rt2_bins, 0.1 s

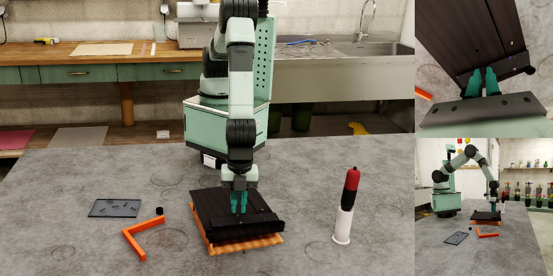R 366 321 95, -1 0 -100, -60 80 1, 14. Camera 1141 840 712, -71 -58 -40, -63 78 0

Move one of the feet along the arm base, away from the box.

0 135 127 133 128 128 121 217
